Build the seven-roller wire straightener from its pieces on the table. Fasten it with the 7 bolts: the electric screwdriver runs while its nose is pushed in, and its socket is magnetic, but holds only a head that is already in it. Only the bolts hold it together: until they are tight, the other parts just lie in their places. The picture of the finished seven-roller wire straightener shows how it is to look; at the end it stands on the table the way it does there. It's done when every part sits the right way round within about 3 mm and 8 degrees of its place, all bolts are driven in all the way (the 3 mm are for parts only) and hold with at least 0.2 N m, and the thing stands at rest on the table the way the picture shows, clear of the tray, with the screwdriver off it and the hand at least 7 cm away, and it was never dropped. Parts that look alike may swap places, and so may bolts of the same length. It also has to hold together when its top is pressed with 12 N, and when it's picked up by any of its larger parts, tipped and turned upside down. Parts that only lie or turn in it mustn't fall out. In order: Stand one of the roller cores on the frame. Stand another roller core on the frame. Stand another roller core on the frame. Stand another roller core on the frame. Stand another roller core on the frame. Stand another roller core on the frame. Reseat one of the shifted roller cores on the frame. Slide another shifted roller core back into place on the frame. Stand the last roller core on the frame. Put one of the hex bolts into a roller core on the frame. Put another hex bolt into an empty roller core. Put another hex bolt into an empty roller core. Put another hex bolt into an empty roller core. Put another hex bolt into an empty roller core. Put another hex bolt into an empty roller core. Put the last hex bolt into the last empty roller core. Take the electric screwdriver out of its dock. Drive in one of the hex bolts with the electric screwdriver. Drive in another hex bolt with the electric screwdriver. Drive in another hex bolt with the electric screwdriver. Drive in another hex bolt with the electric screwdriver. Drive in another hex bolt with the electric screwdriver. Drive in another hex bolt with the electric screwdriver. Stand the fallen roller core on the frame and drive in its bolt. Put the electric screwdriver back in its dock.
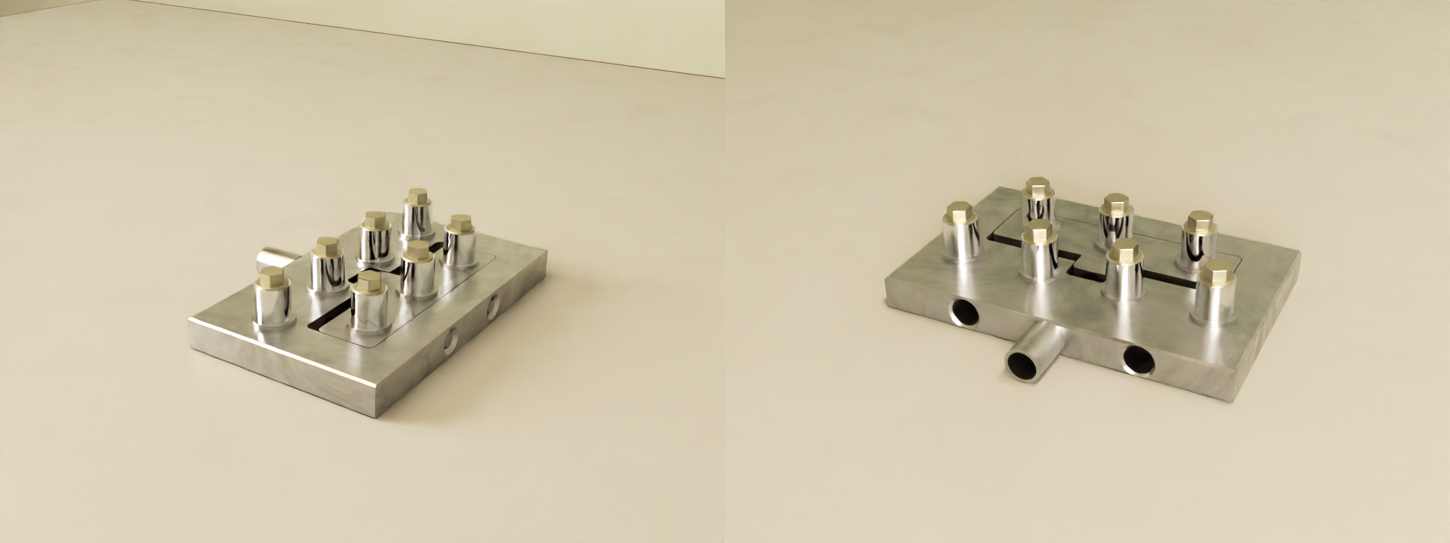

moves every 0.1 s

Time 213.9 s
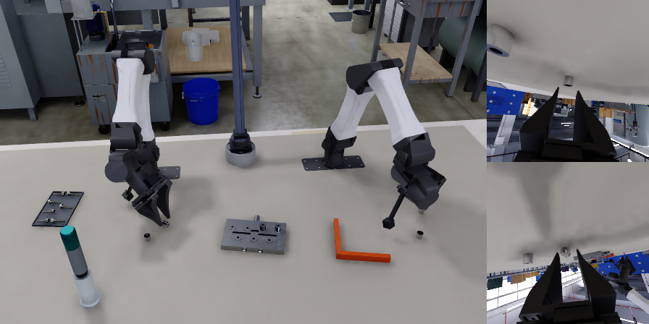C535 R443711476565568466547499588031 L622704486567564538449503586031

hold
R501500496
hold
hold
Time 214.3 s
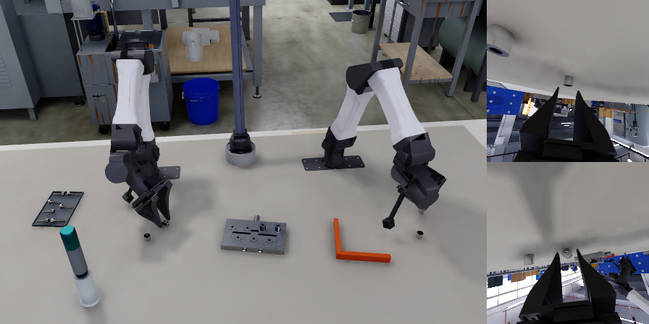C535 R443711475565567465547501588031 L622704486567564538449503586031

hold
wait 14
R500500499500500500495
hold
R500500499500500500495
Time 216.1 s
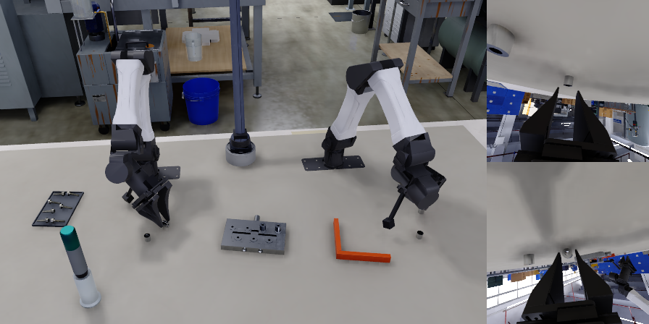C535 R443711475565567465547501588026 L622704486567564538449503586031

hold
R501499499500500500495
hold
R500500499500500500495
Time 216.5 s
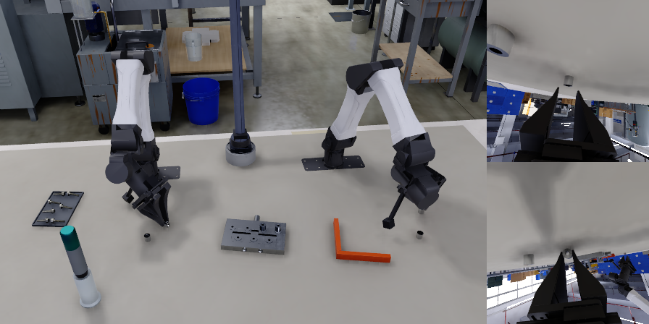C535 R443711475565567465546501589016 L622704486567564538449503586031

R500500499
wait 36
R500498499
R500497499
R500492500
R500487500
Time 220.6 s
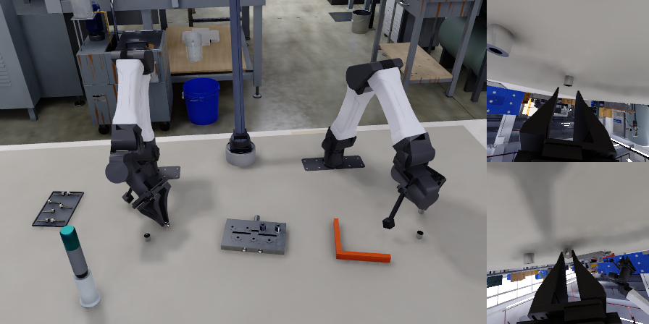C535 R443711475565567465546501589015 L622704486567564538449503586031

R500483501501501499500
R501481502503502499500
R503482503507503498500
R505486504512506496500
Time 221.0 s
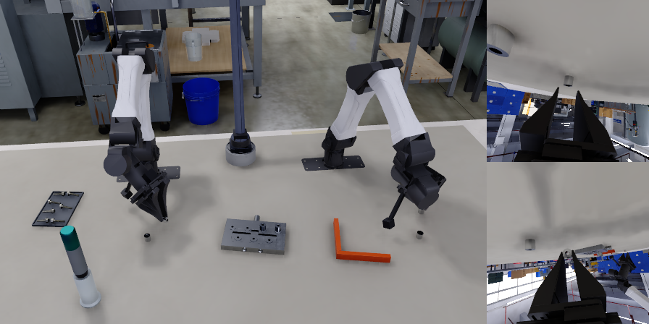C535 R443705473565566463547502588015 L622704486567564538449503586031

R508491503517510495500
R511496503521513493500
R513498501524515492500
R513499500525517492500
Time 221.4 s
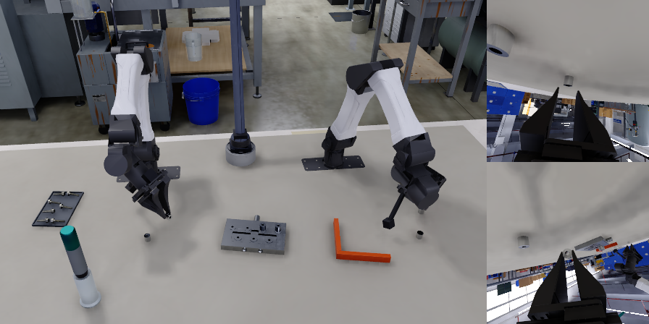C535 R446702473566568468553487584015 L622704486567564538449503586031

R513499498525518493500
R514499499525519493500
R514498498526519494500
R514498498526520494500
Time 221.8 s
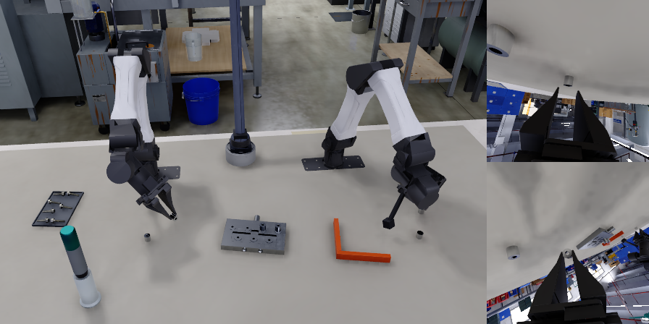C535 R450702472567569473563466570015 L622704486567564538449503586031

R514498498526520494500
R514498499526520495500
R514498500526520495500
R514498499526520496500
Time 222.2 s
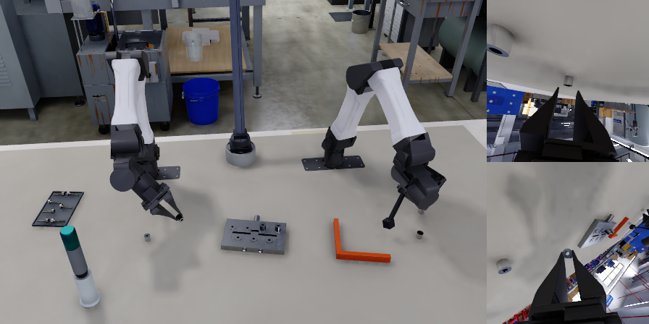C535 R454701470567571478570449550015 L622704486567564538449503586031

R514498499526520496500
R515498499526520497500
R515498499526520497500
R516498499527520498500
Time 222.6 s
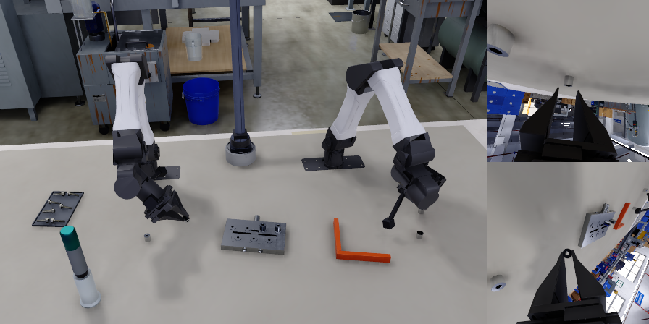C535 R458700469567572483573438528015 L622704486567564538449503586031

R515498499527520498500
R516498500526520499500
R515498500526521499500
R516498501526521500500
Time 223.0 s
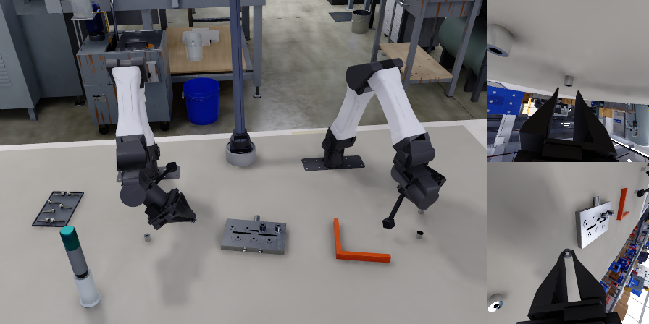C535 R463700469567574489574433498015 L622704486567564538449503586031

R516498500526521500500
R516498499526521500500
R516498499526521501500
R516498500526521501500
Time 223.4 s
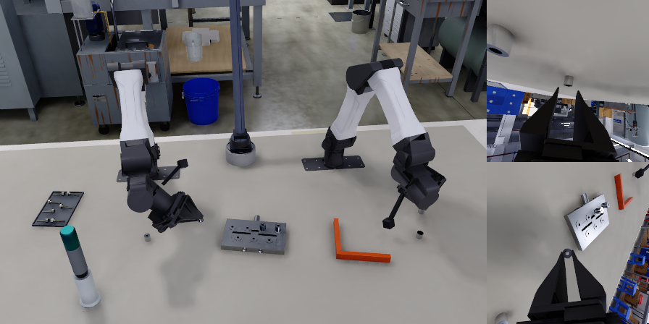C535 R468699468566575494571435471015 L622704486567564538449503586031

R517497500526521502500
R517498500526522503500
R516498500526522503500
R516498500525522504500
